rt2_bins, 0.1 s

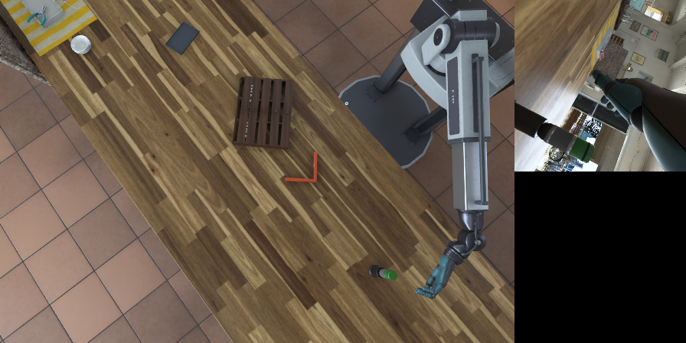R 659 545 178, 82 -48 -31, 51 86 -1, 0, tips 64 96 80, 23 89 110, 5 93 116, -13 86 110, -32 76 96. Base. Camera 1005 122 1434, -11 -17 -98, -79 61 -2

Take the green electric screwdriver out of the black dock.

0 128 130 125 126 126 128 255 128 128 128 128 128 128 128 128 128 128 128 128 128 128 128 128 128 128
